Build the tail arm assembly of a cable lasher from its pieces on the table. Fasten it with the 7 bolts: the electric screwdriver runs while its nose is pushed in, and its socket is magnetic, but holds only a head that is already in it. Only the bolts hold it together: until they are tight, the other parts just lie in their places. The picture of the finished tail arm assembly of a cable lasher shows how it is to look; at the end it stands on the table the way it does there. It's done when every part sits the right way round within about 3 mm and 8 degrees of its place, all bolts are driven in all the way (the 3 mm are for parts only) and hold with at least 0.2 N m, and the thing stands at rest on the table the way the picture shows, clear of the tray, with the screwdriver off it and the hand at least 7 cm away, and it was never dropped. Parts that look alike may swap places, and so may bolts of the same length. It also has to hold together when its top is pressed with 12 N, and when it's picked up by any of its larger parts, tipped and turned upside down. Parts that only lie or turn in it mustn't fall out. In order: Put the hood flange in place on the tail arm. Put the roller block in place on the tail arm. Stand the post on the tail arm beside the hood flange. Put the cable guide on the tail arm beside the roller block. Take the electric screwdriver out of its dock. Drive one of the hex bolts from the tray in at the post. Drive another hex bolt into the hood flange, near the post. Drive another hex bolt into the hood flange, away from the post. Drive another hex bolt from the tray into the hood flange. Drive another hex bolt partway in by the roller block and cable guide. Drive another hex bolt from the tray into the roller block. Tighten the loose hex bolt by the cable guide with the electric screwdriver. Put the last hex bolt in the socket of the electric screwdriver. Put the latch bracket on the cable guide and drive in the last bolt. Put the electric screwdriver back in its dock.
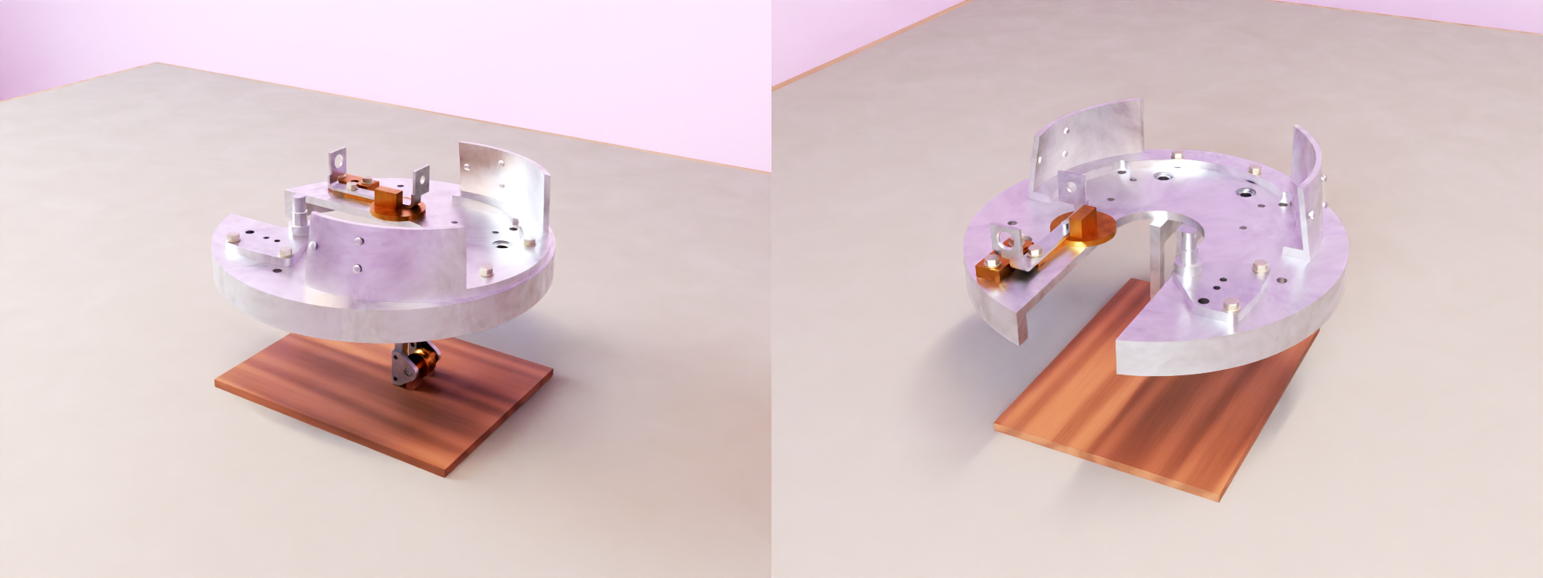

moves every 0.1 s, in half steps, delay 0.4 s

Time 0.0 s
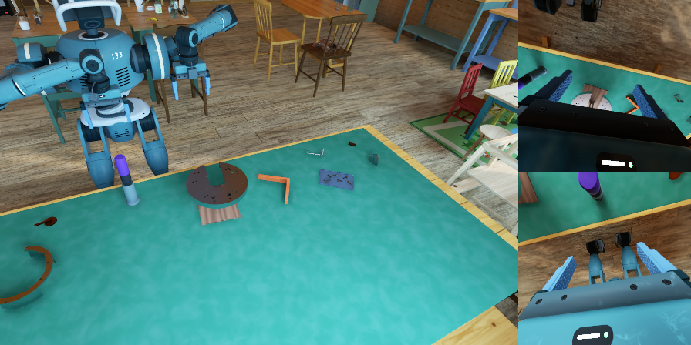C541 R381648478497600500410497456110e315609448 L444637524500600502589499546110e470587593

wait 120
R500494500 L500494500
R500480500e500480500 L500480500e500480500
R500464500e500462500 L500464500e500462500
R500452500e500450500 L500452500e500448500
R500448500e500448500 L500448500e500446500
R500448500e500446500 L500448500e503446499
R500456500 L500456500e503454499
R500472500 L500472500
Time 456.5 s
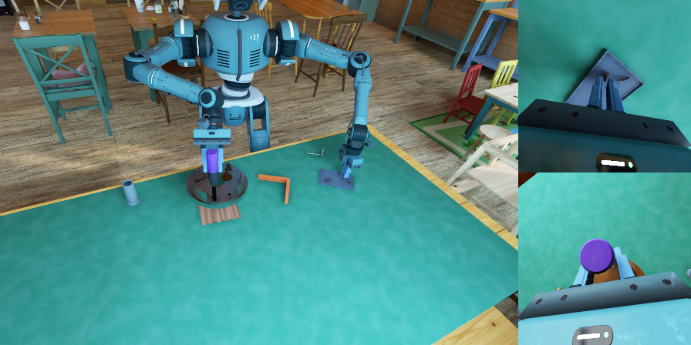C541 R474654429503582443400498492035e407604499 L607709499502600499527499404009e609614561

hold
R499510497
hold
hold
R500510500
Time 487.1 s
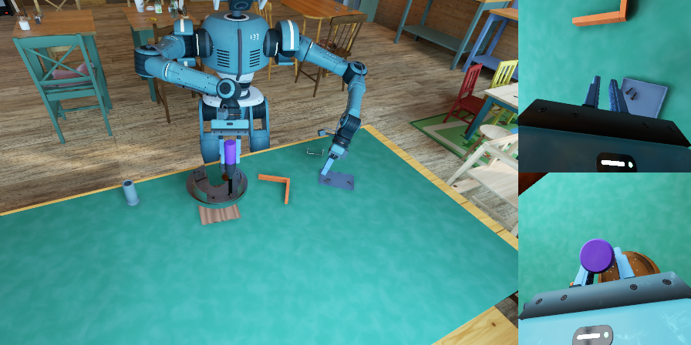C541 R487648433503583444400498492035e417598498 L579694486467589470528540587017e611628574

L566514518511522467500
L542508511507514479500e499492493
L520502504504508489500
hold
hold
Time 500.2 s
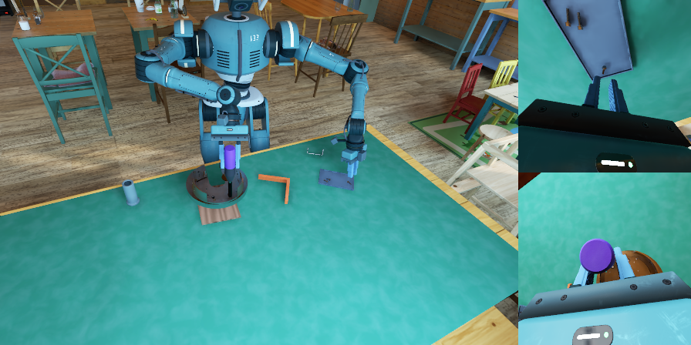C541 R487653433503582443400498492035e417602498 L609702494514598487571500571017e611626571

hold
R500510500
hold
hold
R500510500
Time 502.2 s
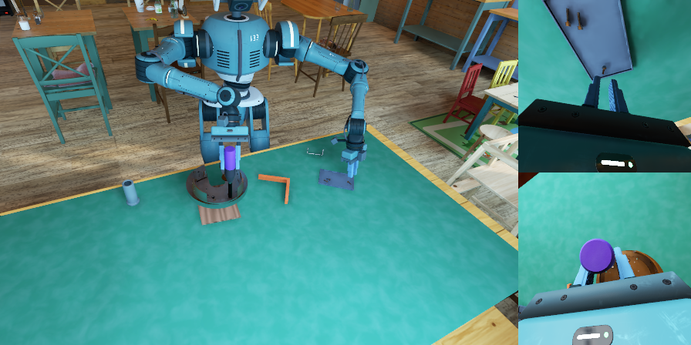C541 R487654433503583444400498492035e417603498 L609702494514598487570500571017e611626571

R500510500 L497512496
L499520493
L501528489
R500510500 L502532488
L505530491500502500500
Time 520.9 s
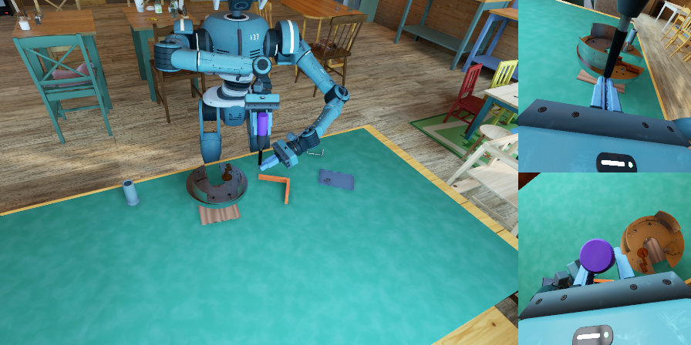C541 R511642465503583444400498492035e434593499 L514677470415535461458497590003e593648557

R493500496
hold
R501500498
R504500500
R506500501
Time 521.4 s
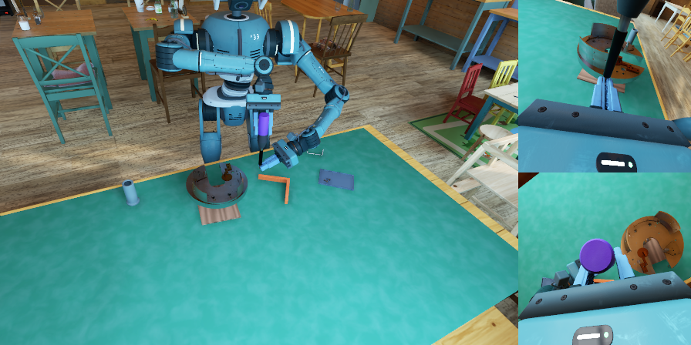C541 R512642465503583444400498491035e435592499 L514677470415535461457497590003e593648557

hold
R501498498
hold
R499500497
hold
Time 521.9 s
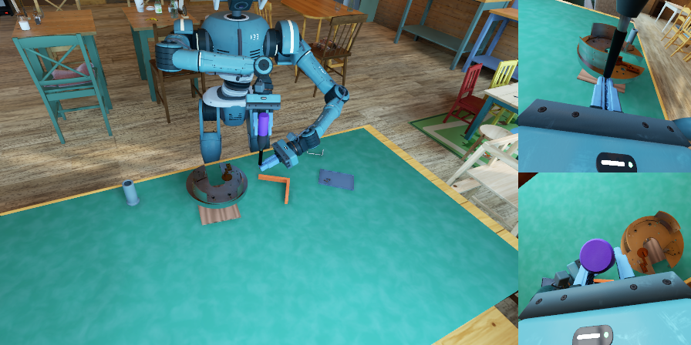C541 R512642465502583444400497492035e435593499 L514677470415535461457497590003e593648557

hold
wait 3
Re501490503
hold
hold
hold
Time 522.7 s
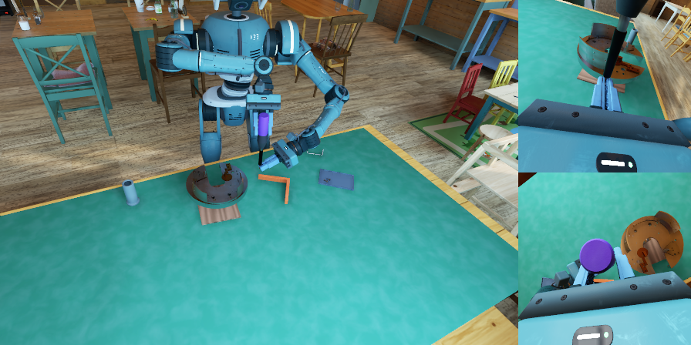C541 R512642465502583444400497492035e435593499 L514677470415535461457497590003e593648557

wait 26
R500500500
R498500504
R498500504498488499500
R501500503500474500500
R502500501500466500500
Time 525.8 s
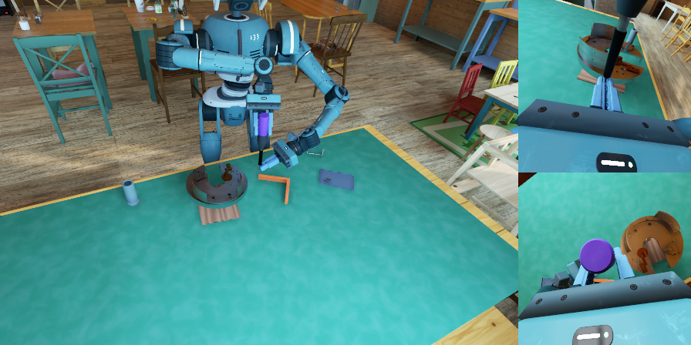C541 R512642465502583444400497492035e435591499 L514677470415535461457497590003e593648557

R502500501500464500500
R504500502500464500500
R504502502500464500500
R504500502500464500500
R502500501500466500500
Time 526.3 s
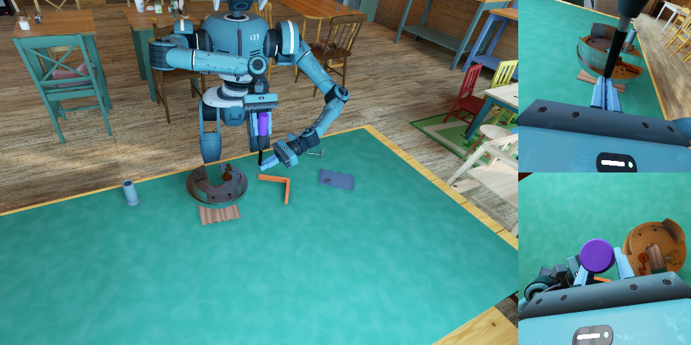C541 R512642465513583445404498473035e430592499 L514677470415535461458497590003e593649557

R502500501500478500500
hold
R502498501500498500500
hold
hold
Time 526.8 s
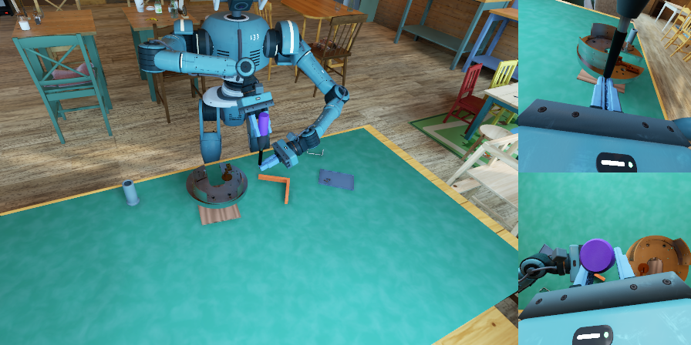C541 R513642465530583452417498444035e421594498 L514677470415535461457497590003e593649557

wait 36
L500502500500500500514
L500502500500500500506
hold
hold
R497496501
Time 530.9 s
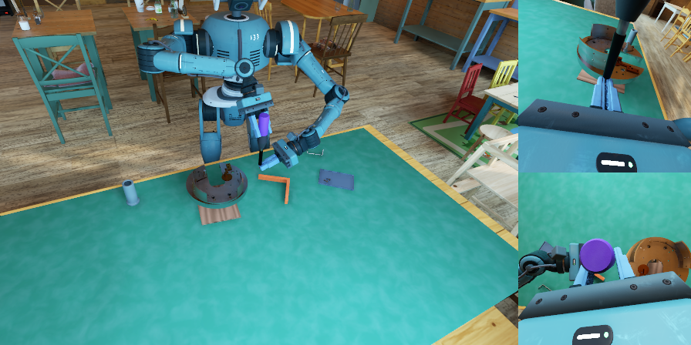C541 R514642465531583453418498443035e421594498 L514677470415535461457497590003e593649557

R497490501
R497484501500502500500
R492476502500506500500 L502498501
R481472506500512500500 L510496503
R463472509502520501500 L523492508501500498500
R446480511502528501500 L537490516505498498510
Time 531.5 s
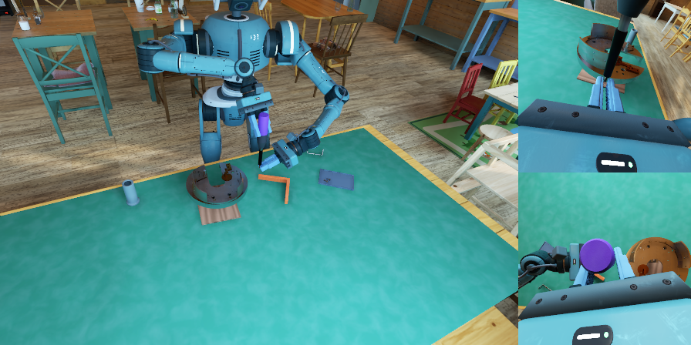C541 R513642465531583453418498443035e420594498 L514677470415535461457497590007e593649557

R431486514502536501500 L553494520517492498500
R423494515500540500500 L563502523532486495500
R423500515499540502500 L565516522546480491500
R430510512499538502500 L566528520556474490500e530442503
R444528510498530499500 L566534520560468487500
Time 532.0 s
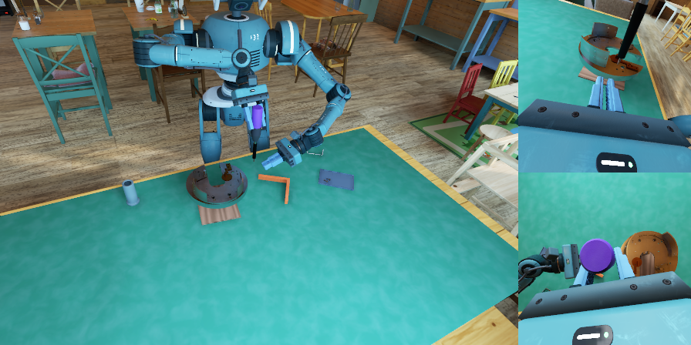C541 R506636466523583450411498455035e417590500 L518676471415536461457496590011e596647559

R461544508498520499500 L565532522560464487500
R477552505 L565530522558460486500
R490546501500504500500 L566530520554456484500
R497530501 L571530521554452481500
R502512501 L570528522550452480500
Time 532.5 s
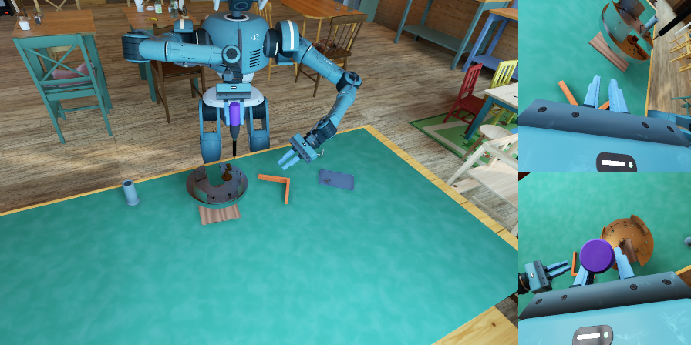C541 R487638470506583444401498487035e408589502 L535680476426558465439465571017e605634562

L572528523546448479500
L572530523542446477500
R499498502 L572532523540444476500
L570532522537442475500
L571528521531442473500
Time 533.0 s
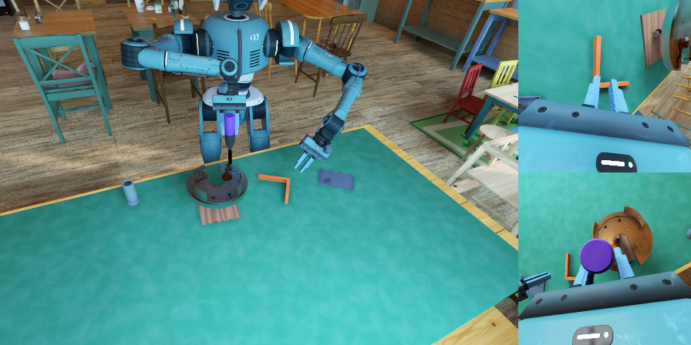C541 R484648470503583444400498492035e407593501 L552688481449582474414453519017e608625562

R500498500 L570526522527442471500
L564524521522446473500
L551520519518454476500
L535514515511468483500
L520508509506482489500
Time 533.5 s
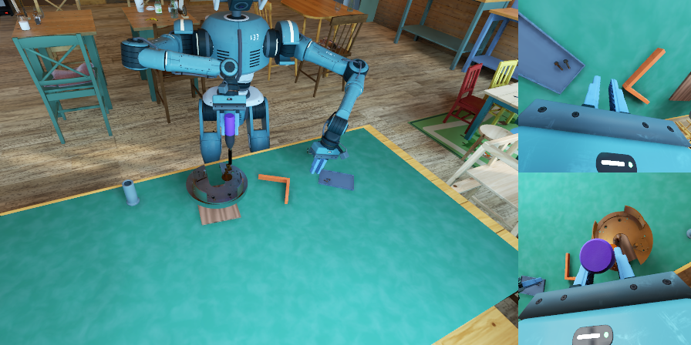C541 R484648471503583444400498492035e407593501 L572697487479597487412475459017e608621561

L511504504503492495500
Le498492495
hold
hold
hold
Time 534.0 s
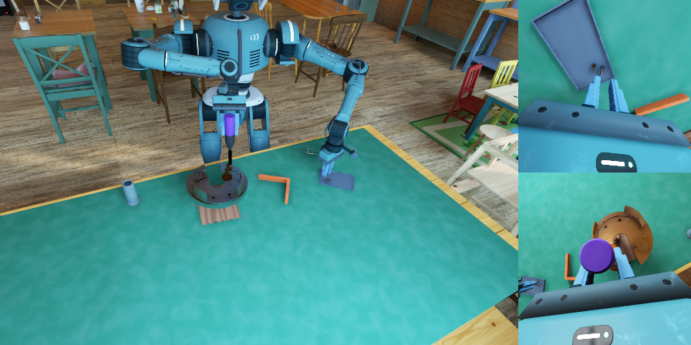C541 R484648470503583444400498492035e407593501 L584701491500600497430498429017e607621559

hold
hold
hold
hold
hold
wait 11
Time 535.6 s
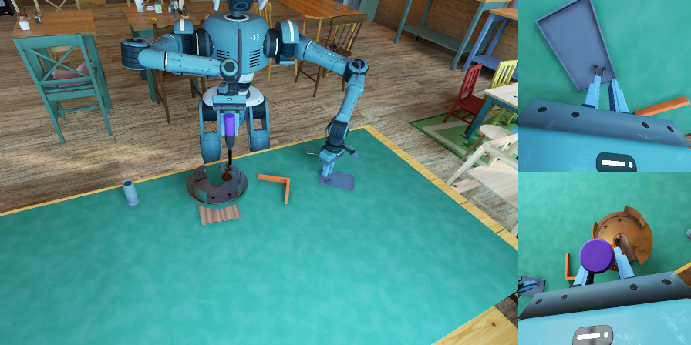C541 R484648470503583444400498492035e407593501 L584702491500600498430499428017e606620558

hold
hold
hold
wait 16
R498500499
hold
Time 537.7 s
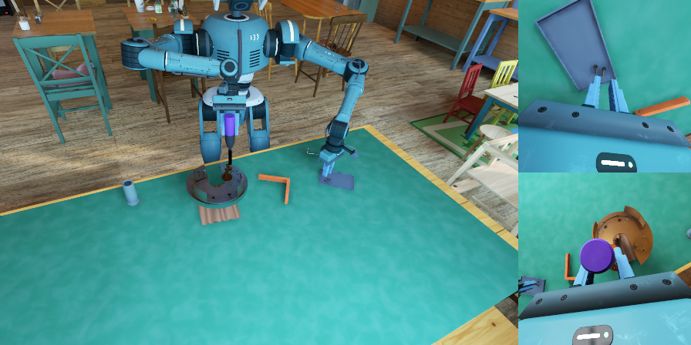C541 R484648470503583444400498492035e407593501 L584702491500600498430499428017e606620558

R498504499
R497506501
R497506501
R500504500
R502504501
R502504501
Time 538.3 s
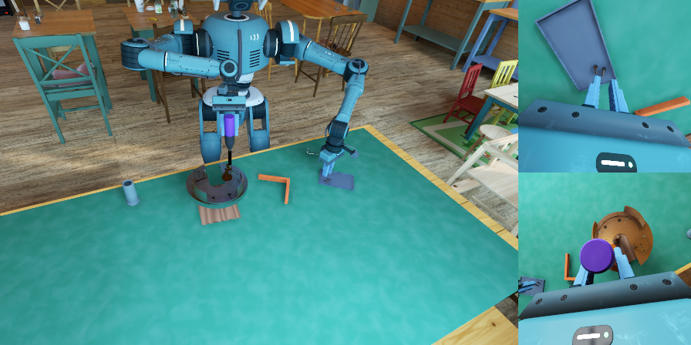C541 R484649470503583444400498492035e407594501 L584702491500600498430499428017e606620558

R499504502
R499504502
R500502500
R500502500
R500504500
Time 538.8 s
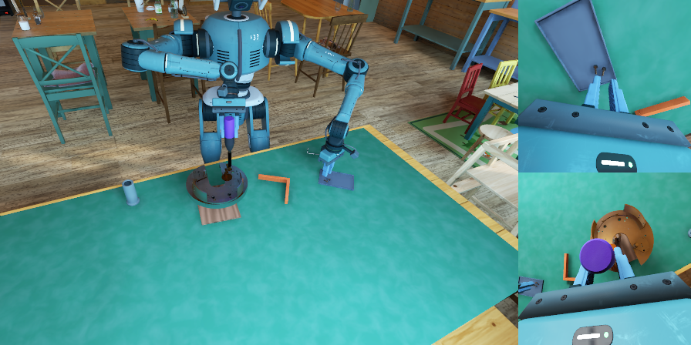C541 R484650470503583444400498492035e407595501 L584702491500600498430499428017e606620558

R501504503
R502504501
hold
R500504500
hold
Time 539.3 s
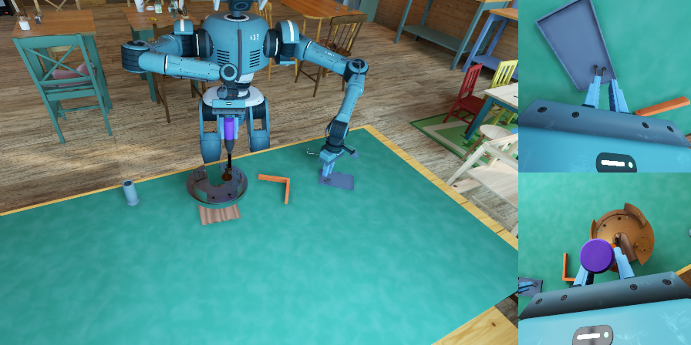C541 R483652470503583444400498492035e407596500 L584702491500600498430499428017e606620558

R500502500500500500500
hold
hold
R500500500
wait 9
Re496534495
hold
hold
hold
hold
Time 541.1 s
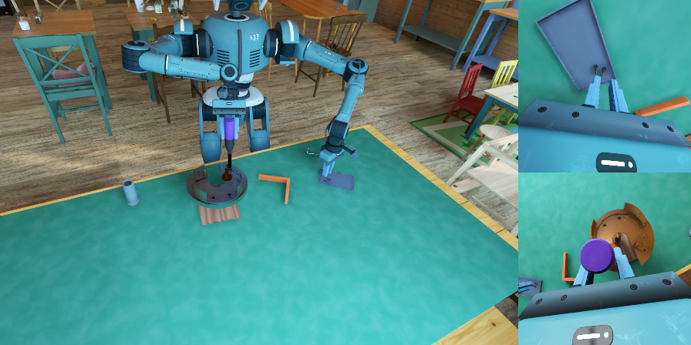C541 R484652470503583444400498492035e407596500 L584701491500600498430499428017e606620558

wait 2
R500504500
hold
R500506500
R500506500 L500500500
R500506500
R500506500
R500508500
hold
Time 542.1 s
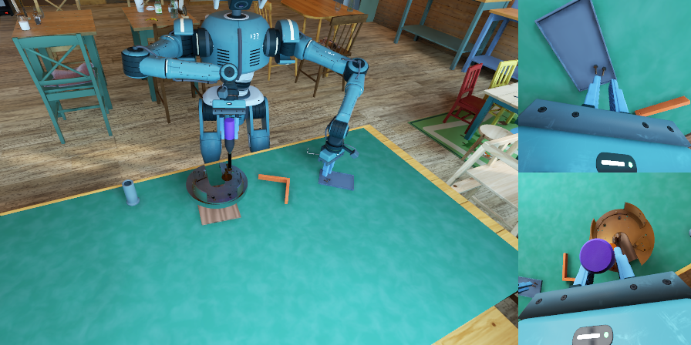C541 R484652470503583444400498492035e407600500 L584701491500600498430499428017e606619558

hold
hold
hold
hold
R498508499
hold
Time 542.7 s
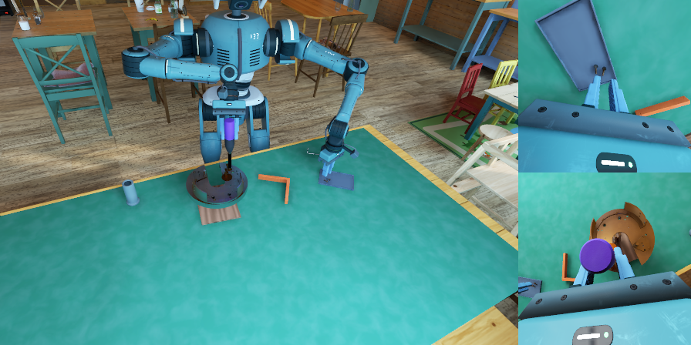C541 R484652470503582443400498492035e407600500 L584701491500600498430499428017e606619558

hold
R500506500
hold
hold
hold
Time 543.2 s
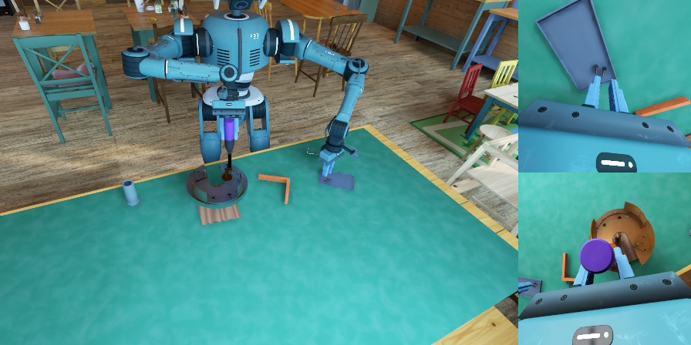C541 R483653470503582443400498492035e407600500 L584701491500600498430499428017e606619558

hold
Re500514500
hold
hold
hold
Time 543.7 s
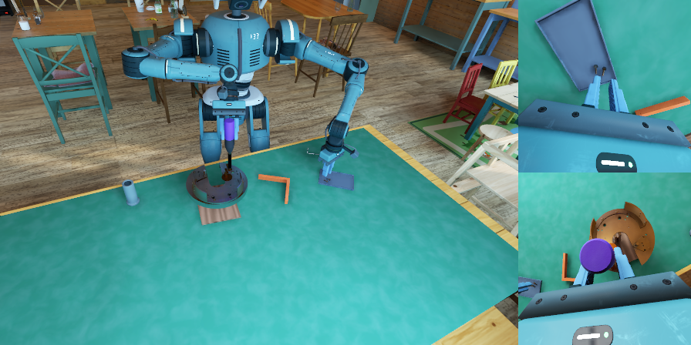C541 R484653470503582443400498492035e407600500 L584701491500600498430499428017e606619558

hold
hold
hold
hold
hold
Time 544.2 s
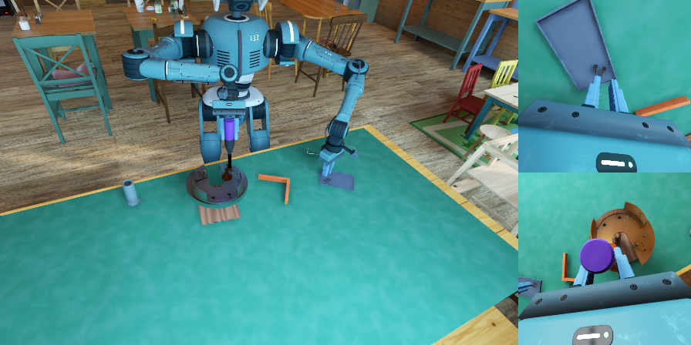C541 R484653470503582443400498492035e407602500 L584701491500600498430498428017e607620558

hold
hold
hold
hold
hold
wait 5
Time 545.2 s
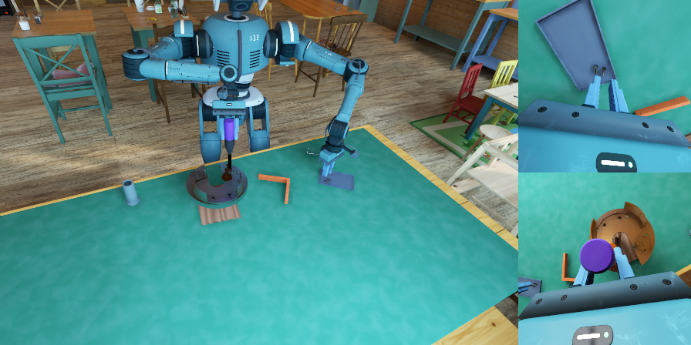C541 R484653470503582443400498492035e407602500 L584701491500600498430499428017e607620558

hold
hold
hold
hold
hold
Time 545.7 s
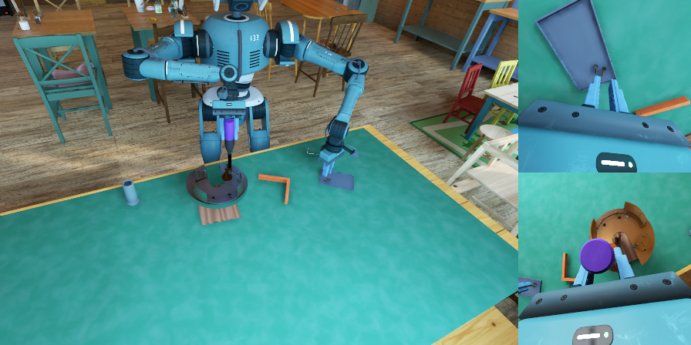C541 R484653470503582443400498492035e407602500 L584701491500600498430499428017e607620558

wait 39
L500502500500500500492
L500506500
L499514502500498500500
L498524504
L497532505500496500500
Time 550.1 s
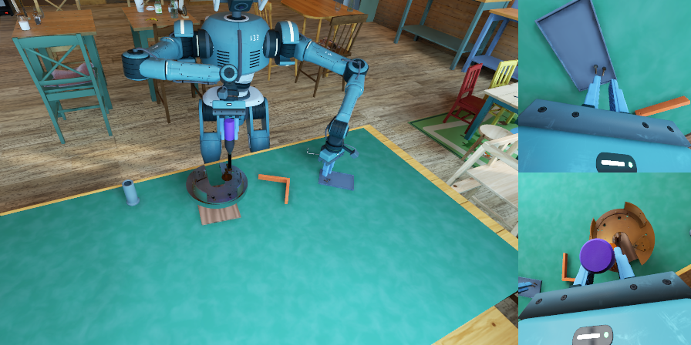C541 R484653470503582443400498492035e407602500 L584701491500600498430499428017e607620558

L498534504
L499532502500498500500
L500526500
L500518500
L501512498
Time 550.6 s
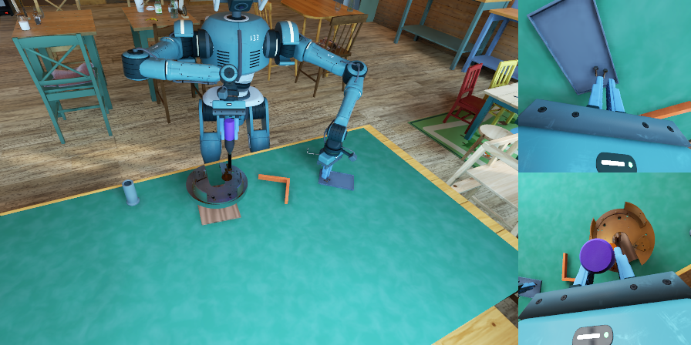C541 R484653470503582443400498492035e407602500 L584707492500600498432499427009e606622558

L501508498
hold
hold
hold
hold
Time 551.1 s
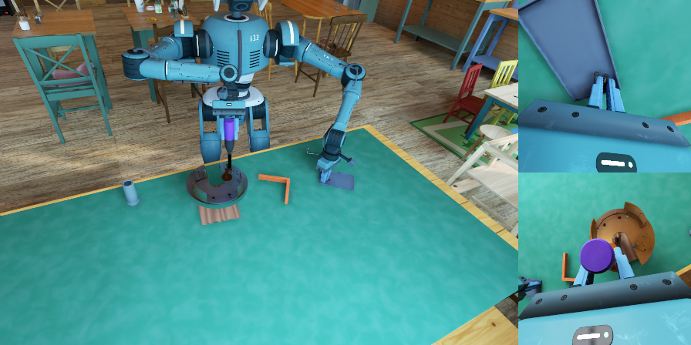C541 R484653471503582443400498492035e407602500 L584712492500600498432499426009e605625557

hold
hold
hold
hold
L498504499500500500492
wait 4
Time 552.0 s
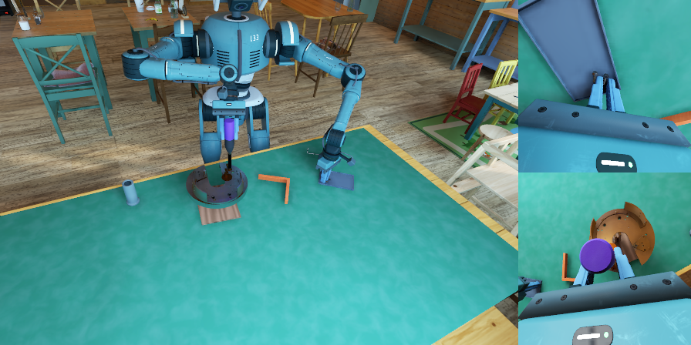C541 R483653471503582443400498492035e407602500 L584712492500600498433499426009e605625557

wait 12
L500502500
R501502498 L500498500
R501496498 L500490500
R500480500 L496476498499504502500
R502460501 L491466495497508505500
R504434502 L479462493493518512500
R509424500 L463464489488530521500
